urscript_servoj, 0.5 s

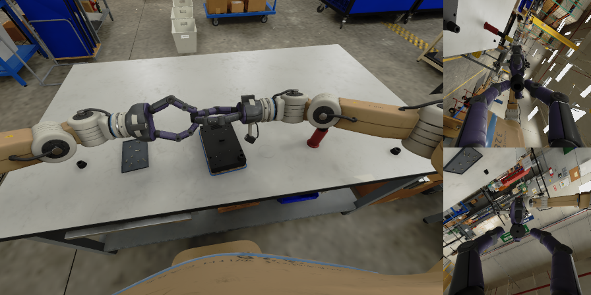R joints 66 40 -86 94 -4 36 6, 419 -7 273, 0 100 0, -86 0 51, 46, tips 0 -32 146, 0 31 147. L joints 76 40 -104 94 13 36 -76, 417 14 273, 0 -100 0, 51 0 86, 20, tips 0 19 146, 0 -17 146. Torso joints 486. Base. Head -8 54. Camera 96 -10 586, 58 -9 -81, -15 -99 0
servoj([1.1577, 0.6900, -1.5026, 1.6359, -0.0621, 0.6215, 0.0968]) # right
rq_move(162) # right
set_thumb([0.000, -0.032, 0.146]) # right
set_index([0.000, 0.031, 0.147]) # right
servoj([1.3307, 0.6922, -1.8196, 1.6381, 0.2351, 0.6343, -1.3234]) # left
rq_move(214) # left
set_thumb([0.000, 0.019, 0.146]) # left
set_index([0.000, -0.017, 0.146]) # left
set_torso([0.486])
set_base([0.000, 0.000, 0.0000])
set_head([-0.1467, 0.9399])

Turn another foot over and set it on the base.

servoj([1.1508, 0.7745, -1.4930, 1.6416, -0.0701, 0.7020, 0.0917]) # right
set_index([0.000, 0.032, 0.147]) # right
rq_move(244) # left
set_thumb([0.000, 0.011, 0.142]) # left
set_index([0.000, -0.006, 0.142]) # left
set_base([0.000, 0.000, -0.0004])
